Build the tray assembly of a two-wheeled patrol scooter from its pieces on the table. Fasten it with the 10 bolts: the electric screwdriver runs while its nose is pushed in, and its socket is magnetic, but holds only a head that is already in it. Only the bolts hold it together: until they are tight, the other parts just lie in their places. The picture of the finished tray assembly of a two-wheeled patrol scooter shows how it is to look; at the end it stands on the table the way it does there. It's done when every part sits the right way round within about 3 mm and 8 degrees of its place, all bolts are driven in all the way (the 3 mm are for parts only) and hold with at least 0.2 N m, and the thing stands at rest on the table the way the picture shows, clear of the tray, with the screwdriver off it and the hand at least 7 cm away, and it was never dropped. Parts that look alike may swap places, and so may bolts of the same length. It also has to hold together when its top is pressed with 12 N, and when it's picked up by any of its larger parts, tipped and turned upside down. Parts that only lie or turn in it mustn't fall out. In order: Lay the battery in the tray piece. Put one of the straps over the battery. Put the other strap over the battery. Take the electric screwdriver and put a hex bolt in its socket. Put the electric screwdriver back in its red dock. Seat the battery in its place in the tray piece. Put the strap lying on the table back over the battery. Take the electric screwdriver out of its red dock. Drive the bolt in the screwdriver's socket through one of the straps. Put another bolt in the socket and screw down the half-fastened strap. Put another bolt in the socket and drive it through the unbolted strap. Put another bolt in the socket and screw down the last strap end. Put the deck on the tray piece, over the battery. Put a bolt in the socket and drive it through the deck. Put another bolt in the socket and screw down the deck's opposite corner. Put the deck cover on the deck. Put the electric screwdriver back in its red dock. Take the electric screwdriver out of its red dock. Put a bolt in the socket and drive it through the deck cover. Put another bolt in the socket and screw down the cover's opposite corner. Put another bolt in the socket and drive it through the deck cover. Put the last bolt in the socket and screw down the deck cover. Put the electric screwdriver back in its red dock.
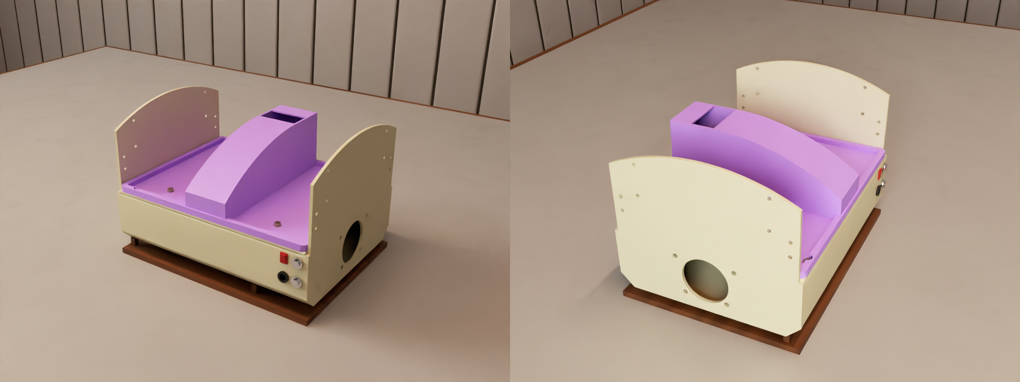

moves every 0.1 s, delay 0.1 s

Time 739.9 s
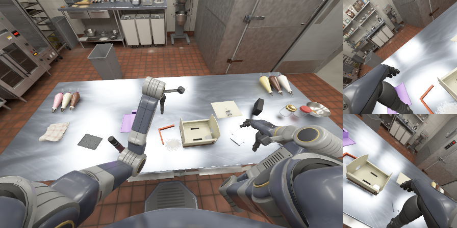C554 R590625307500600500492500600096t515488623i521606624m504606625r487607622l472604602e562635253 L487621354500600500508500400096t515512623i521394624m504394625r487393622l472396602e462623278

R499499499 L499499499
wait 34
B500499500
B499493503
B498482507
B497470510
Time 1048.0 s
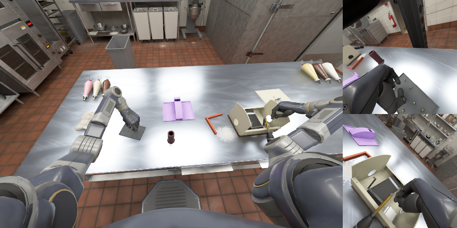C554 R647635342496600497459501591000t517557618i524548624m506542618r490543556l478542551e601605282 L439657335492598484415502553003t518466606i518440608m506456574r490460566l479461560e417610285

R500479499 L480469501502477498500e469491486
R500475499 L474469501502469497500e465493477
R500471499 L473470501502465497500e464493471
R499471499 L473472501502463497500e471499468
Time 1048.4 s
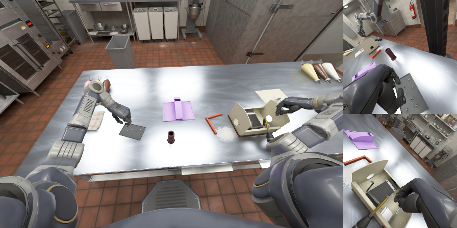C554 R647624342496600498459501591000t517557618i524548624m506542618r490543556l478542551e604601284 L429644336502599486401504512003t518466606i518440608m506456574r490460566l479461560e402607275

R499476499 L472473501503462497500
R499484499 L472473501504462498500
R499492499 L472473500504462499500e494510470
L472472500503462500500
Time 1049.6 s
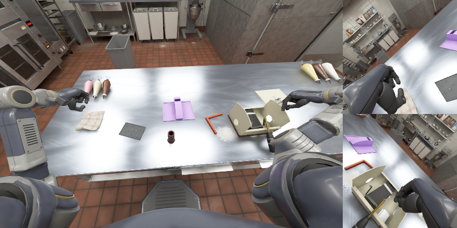C554 R647617342496600497459501591000t517557618i524548624m506542618r490543556l478542551e605598285 L394607339500599514499514401003t518466606i518440608m506456574r490460566l479461560e395613251

L494493500500491500500
L498498499500497500500
hold
R500499499
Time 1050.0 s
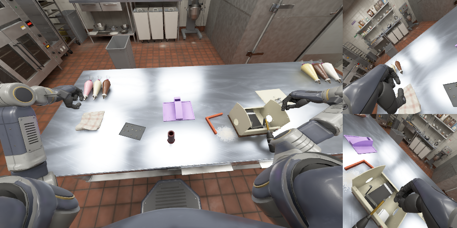C554 R647617342496600497459501591000t517557618i524548624m506542618r490543556l478542551e605598285 L393605339499599514508514401003t518466606i518440608m506456574r490460566l479461560e395613252

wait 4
Rt502514492i497492497
Rt500502499i499501501m500504503r500499502
Rt499475508i500525505m502521508r500494518l502495507
Rt497452509i499544503m501545510r498510552l503495532
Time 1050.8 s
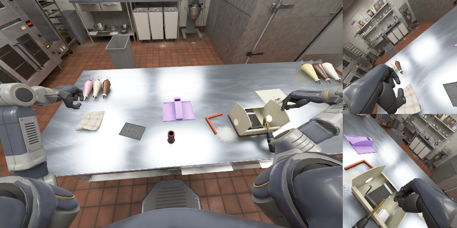C554 R647617342496600497459501591000t516557618i525553626m505543618r490540561l479540553e605598285 L393605339499599514508514401003t518466606i518440608m506456574r490460566l479461560e395613252

Rt496435506i498549500m502556508r497551562l498520553
Rt499452500i497529497m498547501r496563544l491560545
Rt501472495i497516496r500548513l491561520
Rm497510498r501519499l496540497
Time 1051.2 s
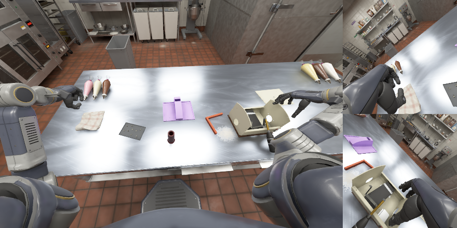C554 R647617342496600497459501591093t515494625i522601626m505603626r487596623l473587609e605598285 L393605339499599514508514401003t518466606i518440608m506456574r490460566l479461560e395613252

Rr501511498l499516494
Rl500508496
hold
hold
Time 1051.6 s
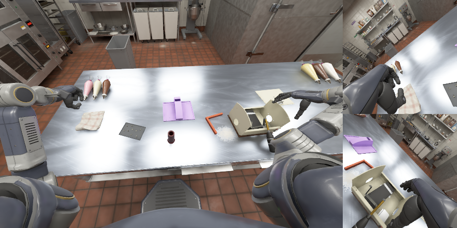C554 R647617342496600497459501591096t515488623i521606624m504606625r488606622l472603603e605598285 L393605339499599514508514401003t518466606i518440608m506456574r490460566l479461560e395613252

Rl500502499
hold
R499499499
hold
R498499499 B500499500
hold
R498500499 B500498500
R497500499 B500498500
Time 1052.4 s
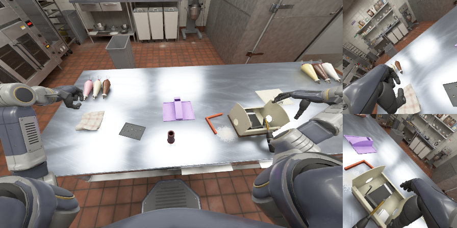C554 R647617342496600497459501591096t515488623i521606624m504606625r488606622l472604602e605598285 L393605339499599514508514401003t518466606i518440608m506456574r490460566l479461560e395613252

R497499499 B499497500
R497499499 B499497500
R497499499 B500497500
R496499499 B500497500
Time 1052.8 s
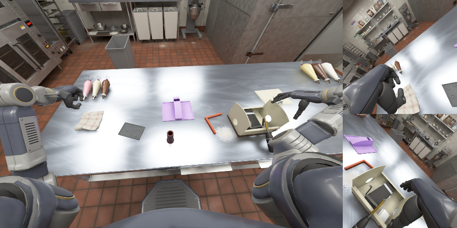C554 R645617342496600498459501591096t515488623i521606624m504606625r488606622l472604602e604599285 L393605339499599514508514401003t518466606i518440608m506456574r490460566l479461560e395613252

R495499500 B500496500
R495499500 B499495500
R495499499 B499495500
R495500498 B499495500
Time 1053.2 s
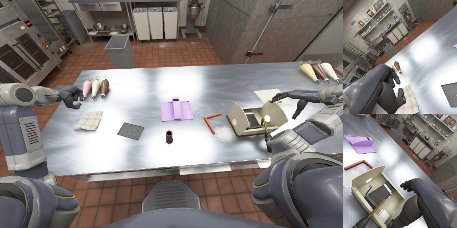C554 R644617342496600497459501591096t515488623i521606624m504606625r488606622l472604602e603600285 L393606339499599514508514401003t518466606i518440608m506456574r490460566l479461560e395613251

R494499499 B500494500
R493499500 B500494500
R494500500 L500500500 B499494500
R494500499 B499493500
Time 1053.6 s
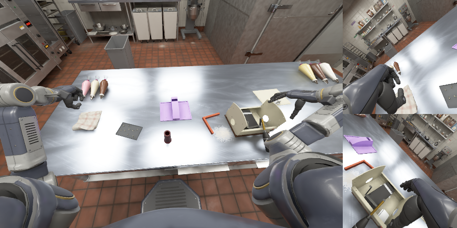C554 R641617343496600497459501591096t515488623i521606624m504606625r488606622l472604602e602602285 L393606339499599514508514401003t518466606i518440608m506456574r490460566l479461560e395613252

R493499498 B499493500
R492499499 B499493499
R491499500 B499492499
R492499499 B499491500
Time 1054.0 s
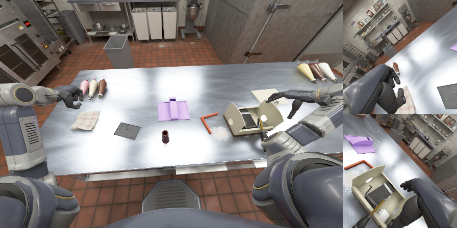C554 R638617343496600498459501591096t515488623i521606624m504606625r488606622l472604602e600604286 L393605339499599514508514401003t518466606i518440608m506456574r490460566l479461560e395613252

R492500499 B499491500
R491500499 B499491500
R490499500 B499491500
R490499500 B499491500
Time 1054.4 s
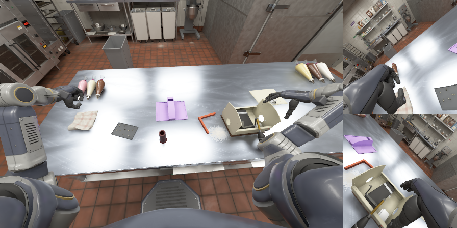C554 R634617343496600497459501591096t515488623i521606624m504606625r488606622l472604602e597607286 L393605339499599514508514401003t518466606i518440608m506456574r490460566l479461560e395613252

R490499499 B499490500
R490500499 B499490500
R490500499 B499490500
R489499499 B499489500
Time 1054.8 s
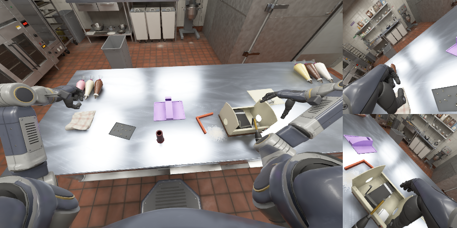C554 R629617343496600497459501591096t515488623i521606624m504606625r488606622l472604602e595609286 L393605339499599514508514401003t518466606i518440608m506456574r490460566l479461560e395613252

R488499500 B499488500
R489500500 B499488500
R489500500 B499489500
R488499499 B499488500
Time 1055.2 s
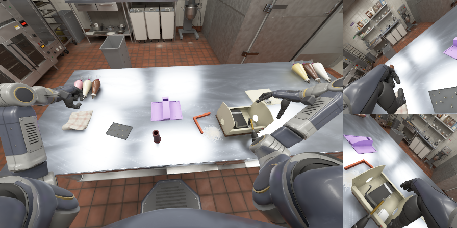C554 R624617343496600498459501591096t515488623i521606624m504606625r488606622l472604602e592611286 L393605339499599514508514401003t518466606i518440608m506456574r490460566l479461560e395613252

R487499499 B498488500
R487499499 B498487500
R487499499 B499487499
R487500500 B499487499
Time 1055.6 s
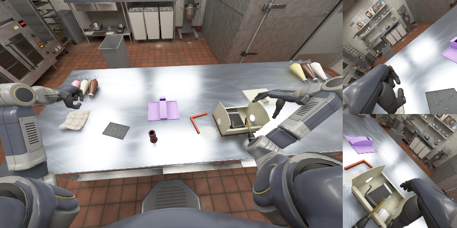C554 R619617343496600498459501591096t515488623i521606624m504606625r488606622l472604602e590614286 L393606339499599514508514401003t518466606i518440608m506456574r490460566l479461560e396613252

R487500500 B498487500
R486499500 B498486500
R486499499 B499486500
R487500499 B499486500
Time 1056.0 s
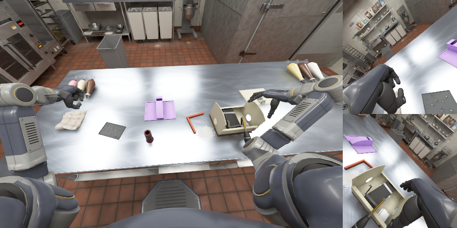C554 R613617343496600498459501591096t515488623i521606624m504606625r488606622l472604602e586616285 L393606339499599514508514401003t518466606i518440608m506456574r490460566l479461560e396613252

R486500500 B498486500
R485499500 B498485500
R485499499 B499485500
R485500499 B499485500
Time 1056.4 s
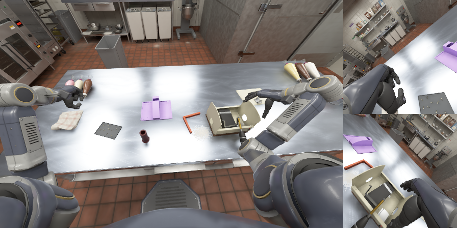C554 R606617344496600498459501591096t515488623i521606624m504606625r488606622l472604602e583618285 L393606339499599514508514401003t518466606i518440608m506456574r490460566l479461560e396613252

R485500500 B498485500
R485500500 B498485500
R485500499 B498484499
R485499499 B498484499
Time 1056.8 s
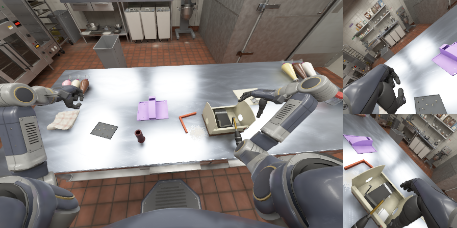C554 R599617344496600497459501591096t515488623i521606624m504606625r488606622l472604602e580620284 L393606339499599514508514401003t518466606i518440608m506456574r490460566l479461560e396613252

R485499500 B498484500
R484500500 B499484500
R484500500 B499484500
R484500500 B498484500
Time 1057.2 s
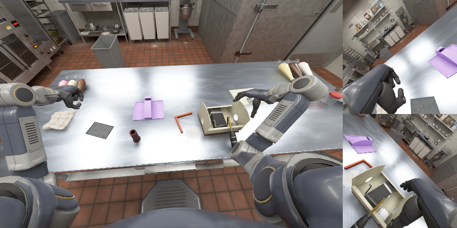C554 R592617344496600498459501591096t515488623i521606624m504606625r488606622l472604602e576622284 L393606339499599514508514401003t518466606i518440608m506456574r490460566l479461560e396613252

R484499499 B498483500
R484499499 B498483500
R485500500 B498483500
R484500500 B498483500
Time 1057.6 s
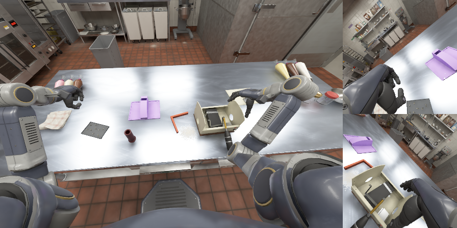C554 R585617344496600497459501591096t515488623i521606624m504606625r488606622l472604602e573624283 L393606339499599514508514401003t518466606i518440608m506456574r490460566l479461560e396613252

R483499499 B498483500
R483500500 B498484499
R484499500 B499483499
R483499499 B499483500
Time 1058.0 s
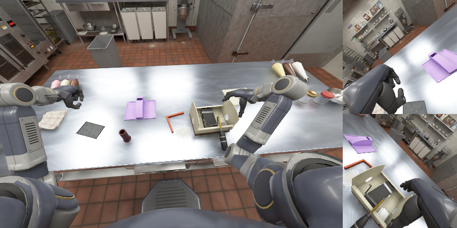C554 R577617345496600497459501591096t515488623i521606624m504606625r488606622l472604602e570625282 L393606339499599514508514401003t518466606i518440608m506456574r490460566l479461560e396613252

R484500500 B498483500
R484500500 B498483500
R484499499 B498483500
R483500499 B498483500
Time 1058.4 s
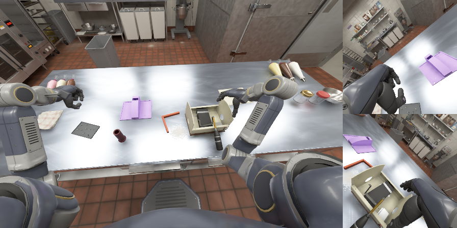C554 R570617345496600498459501591096t515488623i521606624m504606625r488606622l472604602e567626281 L393606339499599514508514401003t518466606i518440608m506456574r490460566l479461560e396613252

R483500500 B498482500
R483499500 B498482500
R484500500 B498483500
R484500500 B498483499
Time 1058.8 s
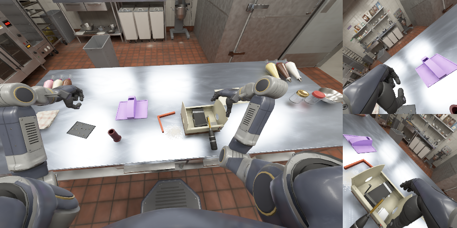C554 R562617345496600497459501591096t515488623i521606624m504606625r488606622l472604602e565627281 L393606339499599514508514401003t518466606i518440608m506456574r490460566l479461560e396613252

R483499499 B498483499
R483499499 B498483500
R484500500 B498483500
R484500500 B498483500
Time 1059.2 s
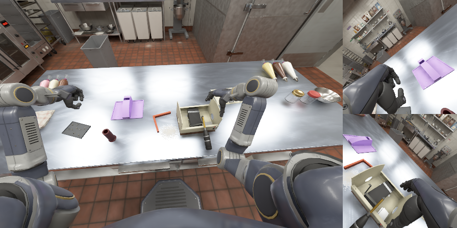C554 R554617345496600497459501591096t515488623i521606624m504606625r488606622l472604602e562627280 L393606339499599514508514401003t518466606i518440608m506456574r490460566l479461560e396613252

R484499499 B499483500
R484499499 B499483500
R484500500 B498483500
R484500500 B498483500
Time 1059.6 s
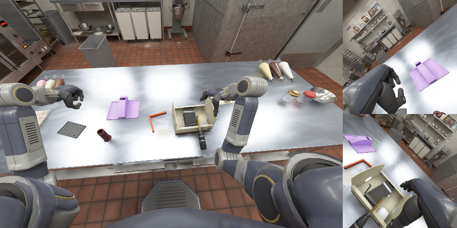C554 R547617345496600497459501591096t515488623i521606624m504606625r488606622l472604602e560628280 L393606339499599514508514401003t518466606i518440608m506456574r490460566l479461560e396613251

R484499499 B498483500
R485499499 B498484499
R485500500 B498484499
R484500500 B498484500
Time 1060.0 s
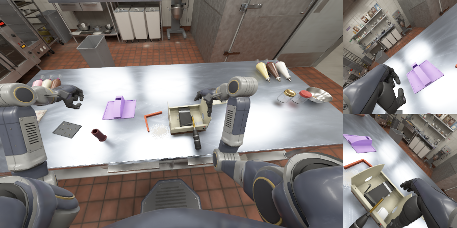C554 R539617346496600497459501591096t515488623i521606624m504606625r488606622l472604602e558628280 L393606339499599514508514401003t518466606i518440608m506456574r490460566l479461560e396613252

R484500500 B498484500
R485499499 B498484500
R485499499 B499484500
R486499500 B499484500
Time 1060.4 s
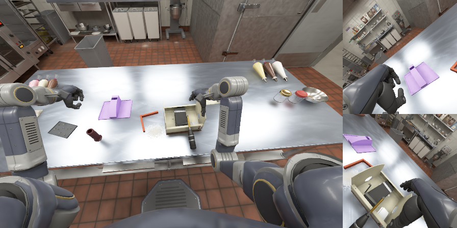C554 R532617346496600497459501591096t515488623i521606624m504606625r488606622l472604602e556628281 L393606339499599514508514401003t518466606i518440608m506456574r490460566l479461560e396613252

R486500501 B498484500
R486500500 B498484500
R486499498 B498485500
R486499499 B498485500
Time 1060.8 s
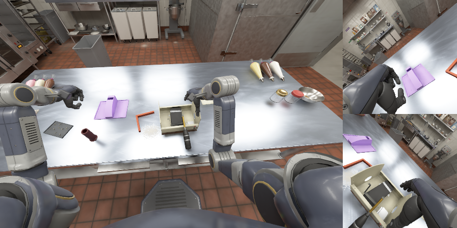C554 R525617346496600497459501591096t515488623i521606624m504606625r488606622l472604602e554627282 L393606339499599514508514401003t518466606i518440608m506456574r490460566l479461560e396613252

R486500500 B499485500
R487500500 B499486500
R487500500 B498486499
R486499499 B498486499
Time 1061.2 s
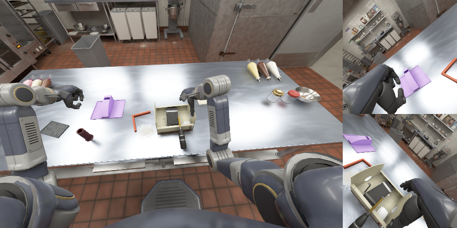C554 R519617346496600497459501591096t515488623i521606624m504606625r488606622l472604602e552627282 L393606339499599514508514401003t518466606i518440608m506456574r490460566l479461560e396613251

R487499499 B499486500
R488499500 B499486500
R488500500 B498487500
R488500499 B498487500
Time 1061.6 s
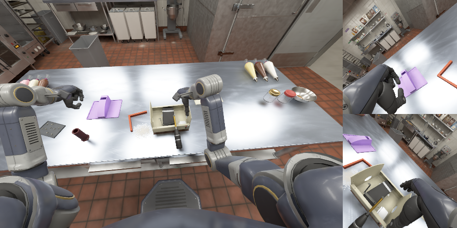C554 R513617347496600497459501591096t515488623i521606624m504606625r488606622l472604602e550626283 L393606339499599514508514401003t518466606i518440608m506456574r490460566l479461560e396613252

R488499499 B499487500
R489499499 B499487500
R489500500 B499488500
R489500500 B499488500
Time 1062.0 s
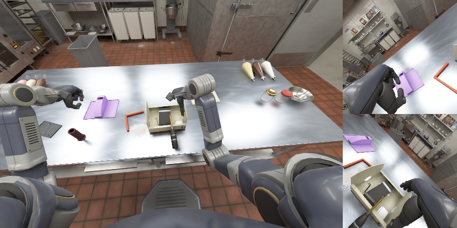C554 R507617347496600497459501591096t515488623i521606624m504606625r488606622l472604602e548625285 L393606339499599514508514401003t518466606i518440608m506456574r490460566l479461560e396613252

R489499499 B498488500
R490499499 B498489500
R491499499 B499489500
R490500499 B499489499
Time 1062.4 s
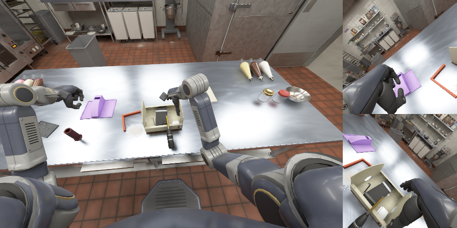C554 R502617347496600497459501591096t515488623i521606624m504606625r488606622l472604602e546625286 L393606339499599514508514401003t518466606i518440608m506456574r490460566l479461560e396613252

R490500500 B499489499
R491499500 B499490500
R492499499 B499490500
R492499499 B499491500
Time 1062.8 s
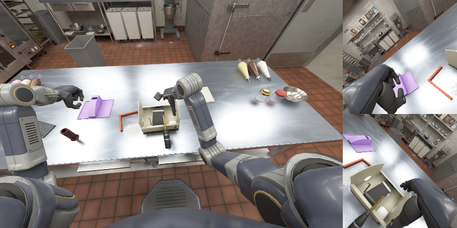C554 R497617347496600497459501591096t515488623i521606624m504606625r488606622l472604602e544624286 L393606339499599514508514401003t518466606i518440608m506456574r490460566l479461560e396613252

R492499499 B499491500
R492500500 B499491500
R493500500 B499492500
R494499499 B499492500
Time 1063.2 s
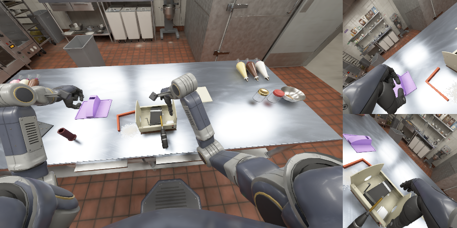C554 R493617347496600497459501591096t515488623i521606624m504606625r488606622l472604602e542623287 L393606339499599514508514401003t518466606i518440608m506456574r490460566l479461560e396613252

R493499499 B499492500
R493500499 B499493500
R494500499 B499493500
R495499499 B500493500
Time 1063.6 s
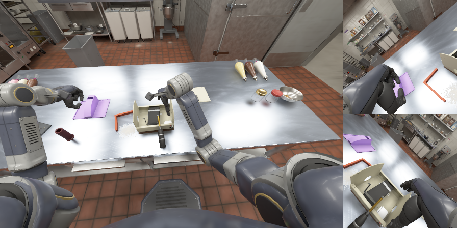C554 R490617347496600497459501591096t515488623i521606624m504606625r488606622l472604602e541622288 L393606339499599514508514401003t518466606i518440608m506456574r490460566l479461560e396613252

R496499499 B500494500
R495500500 B499494500
R495500499 B499494500
R496499498 B500495500
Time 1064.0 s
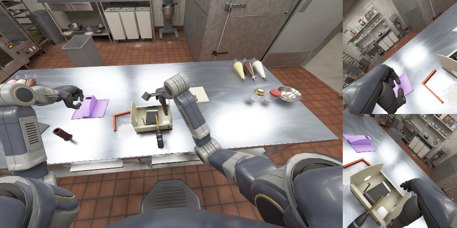C554 R487617347496600497459501591096t515488623i521606624m504606625r488606622l472604602e540622288 L393606339499599514508514401003t518466606i518440608m506456574r490460566l479461560e396613251

R497499499 B500496500
R497499500 B499496500
R497499500 B499496500
R498499499 B500496500
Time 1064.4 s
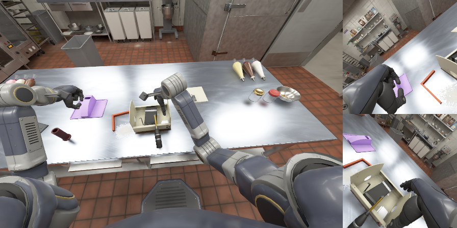C554 R485617347496600497459501591096t515488623i521606624m504606625r488606622l472604602e539621289 L393606339499599514508514401003t518466606i518440608m506456574r490460566l479461560e396613251

R498499499 B500497500
R498500499 B500497500
R498500499
R499499499 B500498500
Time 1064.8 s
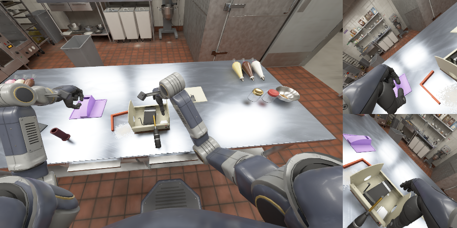C554 R484617347496600497459501591096t515488623i521606624m504606625r488606622l472604602e538621289 L393606339499599514508514401003t518466606i518440608m506456574r490460566l479461560e395613252

hold
B499499500
R501500499
R500500499
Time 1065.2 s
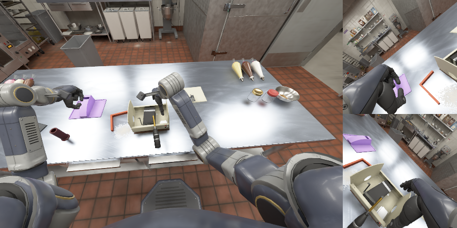C554 R483617347496600497459501591096t515488623i521606624m504606625r488606622l472604602e538621289 L393606339499599514508514401003t518466606i518440608m506456574r490460566l479461560e395613251

hold
hold
hold
hold
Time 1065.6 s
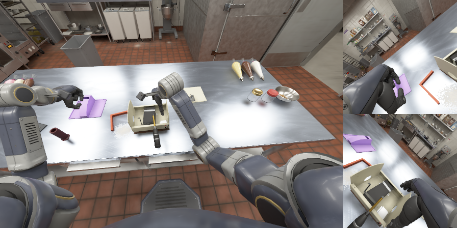C554 R483617347496600497459501591096t515488623i521606624m504606625r488606622l472604602e538621289 L393606339499599514508514401003t518466606i518440608m506456574r490460566l479461560e395613252

hold
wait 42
R501501497501498499500t500502501i500498501m500498500r500498500l500499501
R499507490502490497500
R498514482504482494500t500506501i500496501m500495500r500495500l500497502
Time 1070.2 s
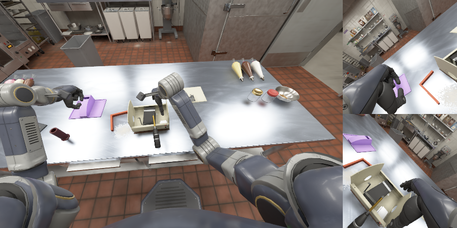C554 R483618346498600498455500590096t515488623i521605624m504605625r488605622l472603603e539622288 L393606339499599514508514401003t518466606i518440608m506456574r490460566l479461560e395613252

R497521473507474491500t500505501i500495501m500495500r500495500l500498501
R497525467509468490500t500507502m500498500r500494500l500495502
R498525467511466490500t500520504i500494502m500496501l500496502
R498525468512466492500t500524503i500493501m500494500r500497500
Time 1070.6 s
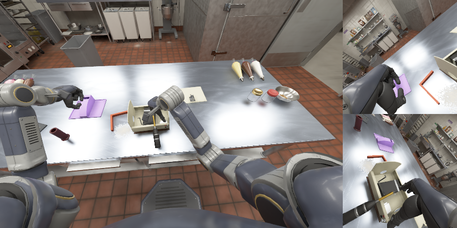C554 R482628335510599512422500563087t515496625i521595627m504601625r488599622l473597606e545629278 L393606339499599514508514401003t518466606i518440608m506456574r490460566l479461560e395613252

R499525468513466494500t501533500i500487501m500491500
R500525468514466495500t501522498r500498500l500501500
R500525469514466497500t501519496i500489499m500493500r500497500l500499500
R499523471513468499500t501510496m500495500r500496500l500498501
